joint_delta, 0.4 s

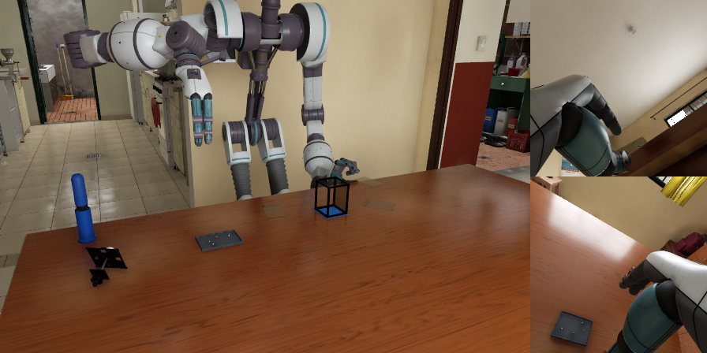R joints 66 80 -46 123 55 -70 53, 625 -422 294, 0 0 -100, 99 -16 0, 119, tips 21 -13 152, 30 130 154, 6 130 155. L joints -14 19 -17 95 32 75 -27, 378 251 1, 99 17 0, 0 0 -100, 15, tips 21 -33 153, 23 -83 155, 8 -55 93. Torso joints 501. Base. Camera 1623 -660 522, -87 36 -33, 38 92 0

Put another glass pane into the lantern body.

Rt500500500i500500500m500500500 L518498503494504485502501t500500500i500500500m500500500 B500500500
